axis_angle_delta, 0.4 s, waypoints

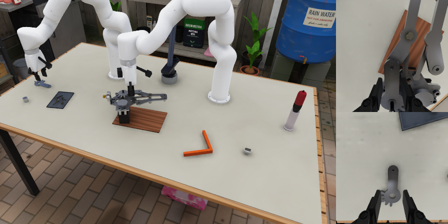R 337 -687 73, 0 0 -100, 100 -2 0, 44. L 360 -66 145, 1 0 -100, 86 52 1, 38. Camera 1286 499 881, -72 -28 -64, -37 93 0

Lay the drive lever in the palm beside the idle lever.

right position: 0.0 0.0 -0.3
left position: 0.1 0.0 4.8; rotation: -0.78 -0.63 0.00 0.1
